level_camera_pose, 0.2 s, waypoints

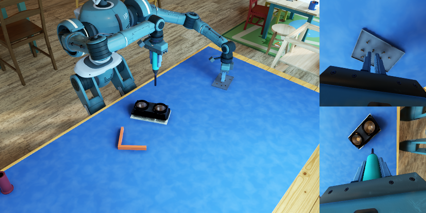R -7 789 1250, 0 100 0, -76 0 65, 34. L 392 1022 1456, 1 100 0, 22 0 98, 11. Base. Camera 1056, 1 65 76, 100 -2 0
R498697563500600500424500565034 L598756614501600500522500598011 B500500500

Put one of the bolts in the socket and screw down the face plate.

R498697563500600500424500565000 L598756614501600500522500597011
